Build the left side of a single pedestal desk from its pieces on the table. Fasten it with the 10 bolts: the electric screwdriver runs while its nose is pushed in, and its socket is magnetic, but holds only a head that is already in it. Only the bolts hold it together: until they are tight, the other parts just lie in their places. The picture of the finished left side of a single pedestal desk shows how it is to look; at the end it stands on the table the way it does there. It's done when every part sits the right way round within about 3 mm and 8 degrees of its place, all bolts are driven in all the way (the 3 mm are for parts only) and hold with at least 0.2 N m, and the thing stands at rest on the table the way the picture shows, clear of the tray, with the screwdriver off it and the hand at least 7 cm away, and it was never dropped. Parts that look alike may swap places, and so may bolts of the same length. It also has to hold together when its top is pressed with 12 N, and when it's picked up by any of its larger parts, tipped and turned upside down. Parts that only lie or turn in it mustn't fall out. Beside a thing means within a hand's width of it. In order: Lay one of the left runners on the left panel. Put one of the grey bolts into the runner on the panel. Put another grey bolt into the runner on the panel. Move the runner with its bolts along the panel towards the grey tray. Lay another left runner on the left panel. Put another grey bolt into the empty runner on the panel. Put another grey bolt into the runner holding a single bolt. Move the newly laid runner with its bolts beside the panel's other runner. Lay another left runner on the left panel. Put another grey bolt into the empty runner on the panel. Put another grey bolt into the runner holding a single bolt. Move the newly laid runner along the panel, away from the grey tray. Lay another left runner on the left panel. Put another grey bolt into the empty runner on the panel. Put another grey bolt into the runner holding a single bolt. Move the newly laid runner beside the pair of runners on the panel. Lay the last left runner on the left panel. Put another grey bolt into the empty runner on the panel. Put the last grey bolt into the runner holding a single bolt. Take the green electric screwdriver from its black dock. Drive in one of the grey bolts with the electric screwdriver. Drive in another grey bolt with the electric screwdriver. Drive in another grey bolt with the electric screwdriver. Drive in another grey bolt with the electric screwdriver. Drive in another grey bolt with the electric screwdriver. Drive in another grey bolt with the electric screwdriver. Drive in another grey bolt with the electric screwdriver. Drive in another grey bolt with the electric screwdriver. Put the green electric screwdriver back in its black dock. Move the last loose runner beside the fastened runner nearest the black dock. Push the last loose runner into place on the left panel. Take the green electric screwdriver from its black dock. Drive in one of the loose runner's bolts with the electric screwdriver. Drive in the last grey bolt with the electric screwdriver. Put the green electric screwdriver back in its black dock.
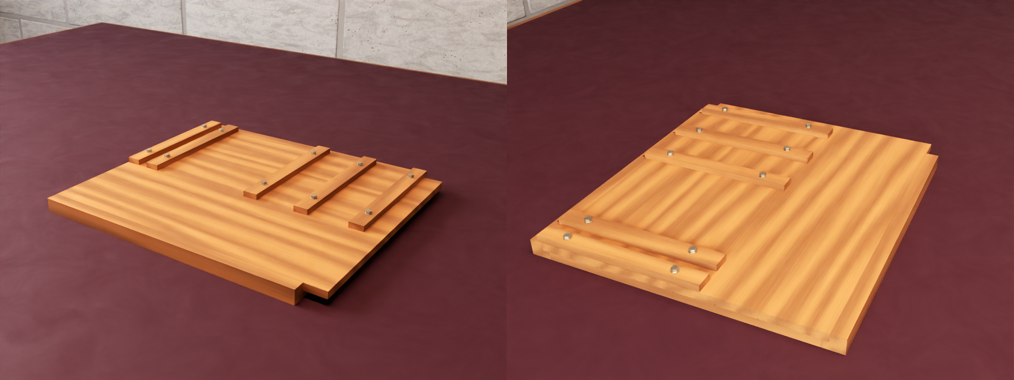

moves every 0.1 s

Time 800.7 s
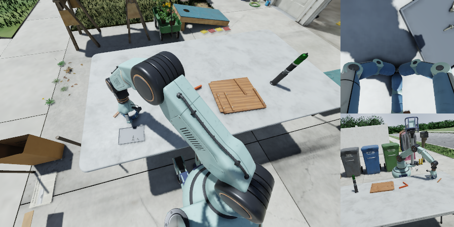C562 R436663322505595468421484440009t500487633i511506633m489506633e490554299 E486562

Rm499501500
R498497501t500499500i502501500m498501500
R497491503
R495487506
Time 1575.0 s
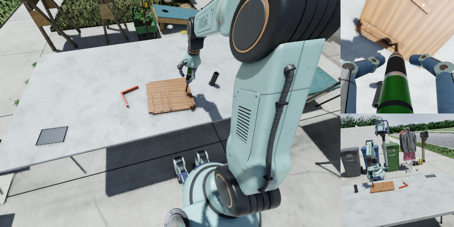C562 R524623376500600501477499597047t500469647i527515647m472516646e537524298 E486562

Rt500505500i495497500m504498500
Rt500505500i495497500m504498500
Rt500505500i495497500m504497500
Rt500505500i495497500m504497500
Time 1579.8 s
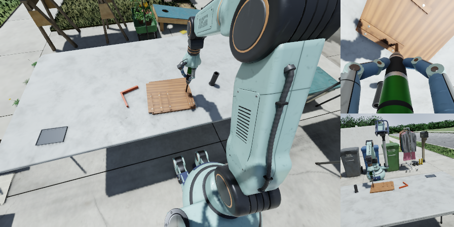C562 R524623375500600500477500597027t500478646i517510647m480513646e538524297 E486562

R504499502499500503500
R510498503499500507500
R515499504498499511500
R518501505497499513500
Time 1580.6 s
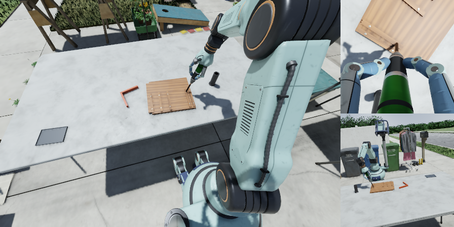C562 R535624377471595493477500597027t500478646i517509647m480513646e548528303 E486562

R514503504498500511500
R509498503498500507500
R503493501500500501500m533479475
R499488499502500495500
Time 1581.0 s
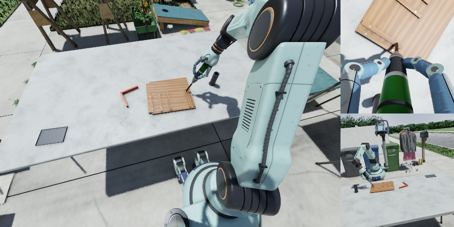C562 R539623378461592491477500597027t500478646i517509647m480513646e552531305 E486562

R497484496503500488500
R494480494504500481500
R492479494505500477500
R492481495505500479500
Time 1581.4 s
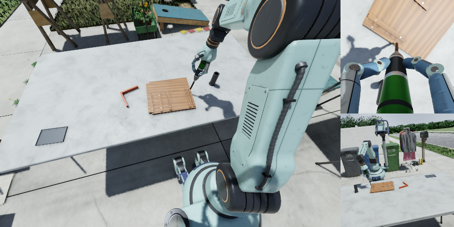C562 R537616377486599497477500597027t500478646i517509647m480513646e545523297 E486562

R494486496504500484500
R498492498
hold
hold
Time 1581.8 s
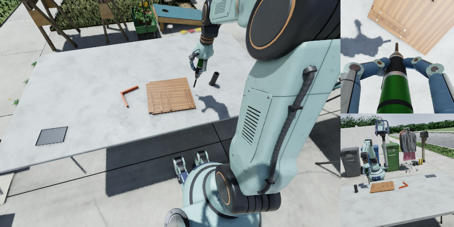C562 R536612376500600500477500597027t500478646i517509647m480513646e542521294 E486562

hold
Rm533478475
R500499500500500499500
hold
hold
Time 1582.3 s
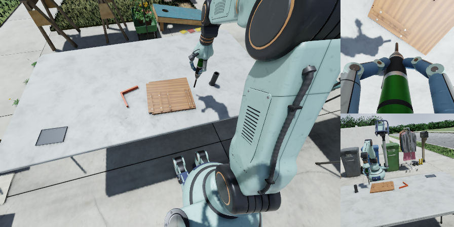C562 R536612376501600500477500597027t500478646i517510647m480513646e542521294 E486562

hold
hold
Ri466481473
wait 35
R501498500
R505495502
R512491506
R521486511
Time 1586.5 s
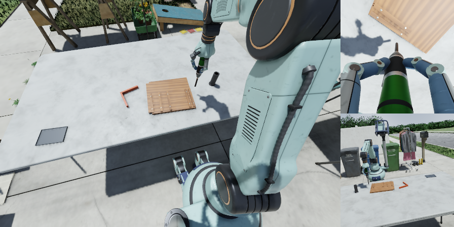C562 R539610377501600500477500597027t500478646i517510647m480513646e543521294 E486562

R529481516
R534478519501500499500
R537478521
R539481522
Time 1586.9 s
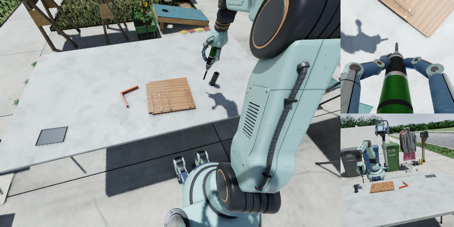C562 R553602385501600501477500597027t500478646i517510647m480513646e548525299 E486562

R540486521
R538491520
R534495518
R525498514
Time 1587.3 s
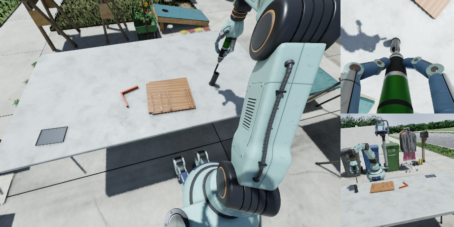C562 R570598394501600500477500597027t500478646i517510647m480513646e555533308 E486562

R516499509501500499500
hold
R502498500m534478474
hold
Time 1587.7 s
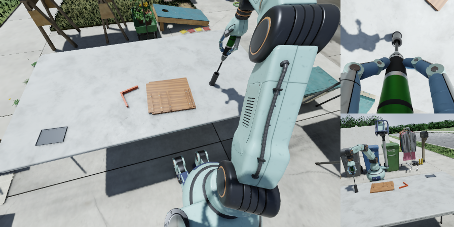C562 R574597397501600501477499597027t500478646i517510647m480513646e557536310 E486562

R500499500
hold
hold
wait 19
R500501499
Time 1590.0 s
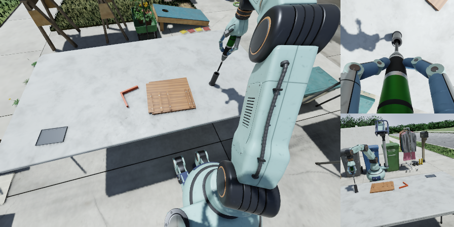C562 R574598397502600501477499597027t500478646i517510647m480513646e557536310 E486562

R500506499
R500514500500500501500
R500524500
R500530500
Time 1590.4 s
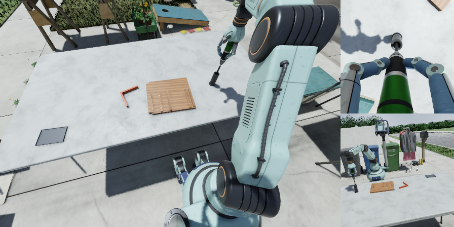C562 R574606397501600501477499597027t500478646i517510647m480513646e557536310 E486562

R500533500
R500531500
R500525500
R500518500
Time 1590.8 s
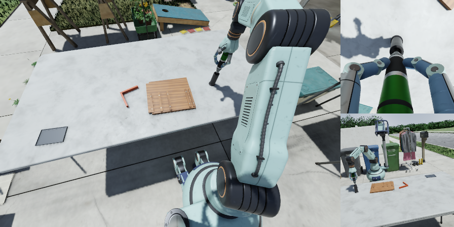C562 R574619397501600501477499597027t500478646i517509647m480513646e557538312 E486562

R501513500
R501510500
R500507500
R500505500
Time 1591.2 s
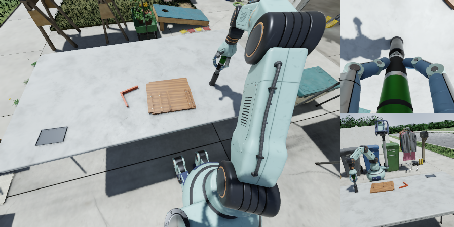C562 R574624397501600501477499597027t500478646i517509647m480513646e557540313 E486562

R500505500
R500504499
R500502499500501500500
R500501499
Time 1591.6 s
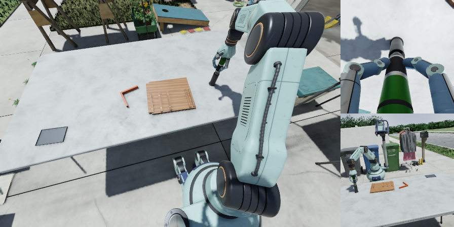C562 R575625397501600501478499597027t500478646i517510647m480513646e558540313 E486562

R500500499500500500500
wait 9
R500500499t500517492i480488488m521486488
Rt500502499i498499499m502498499
Rt500498500i501501500m499501500
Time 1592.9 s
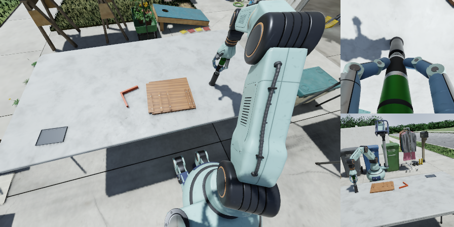C562 R575626397501600502478499597029t500478646i517510647m479514646e557540313 E486562

Ri501500500m499500500
R500500500
hold
Rt500489500i513507499m491504499
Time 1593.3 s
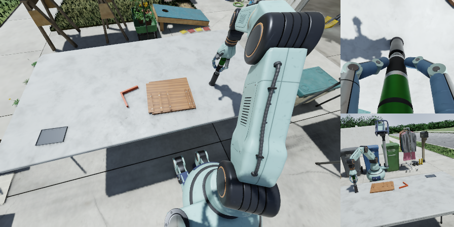C562 R575626397501600501478499597034t500475646i519512647m477515647e558540313 E486562

Ri515508498m489504499
Rt500492500i511506499m492503500
Ri503502500m498500500
Rt500491500i507504500m494503500
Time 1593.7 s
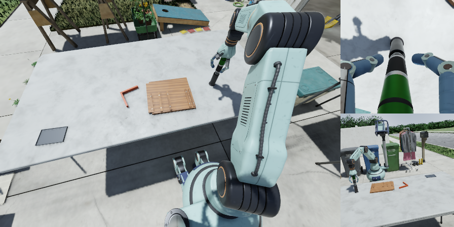C562 R575626397501600501478499597056t500465646i531518646m468518646e558540313 E486562

R500500500
R500493500t500490500i508505500m492505500
R500480500t500494500i506503500m494504500
R500467500t500494500i506503500m494504500
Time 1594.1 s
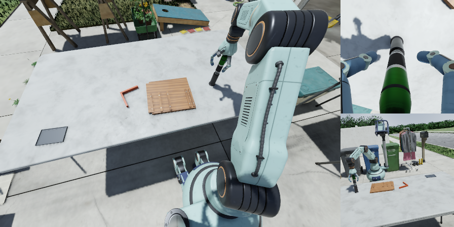C562 R575620397501600501478499597076t500454646i540523646m460523646e557539313 E486562

R500456500m496502500
R500452499t500494500i505503500m495503500
R500450500
R499455500
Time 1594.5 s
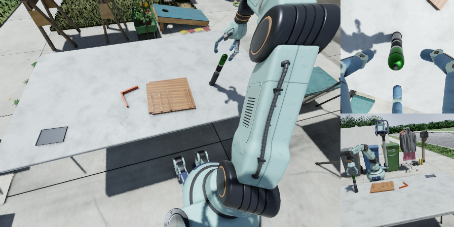C562 R575598397501600502478498597088t500448646i545526646m455526646e557536310 E486562

R499467500
R500479500
hold
R500499500
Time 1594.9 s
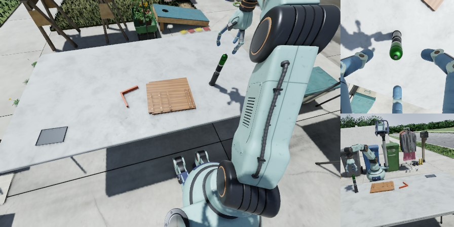C562 R575591397501600501478499597089t500447646i546526646m455526646e558536310 E486562

hold
hold
R500500500
hold
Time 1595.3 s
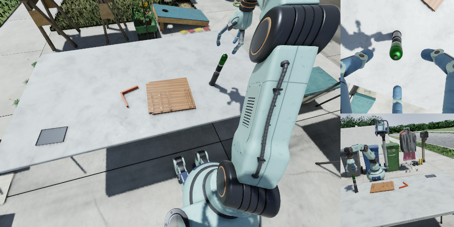C562 R575591397501600501478499597089t500447646i546526646m455526646e558536310 E486562

hold
hold
hold
hold
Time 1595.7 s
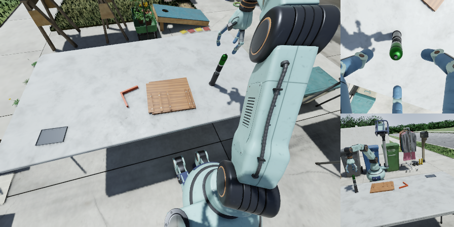C562 R575591397501600501478499597089t500447646i546526646m455526646e558536310 E486562

done
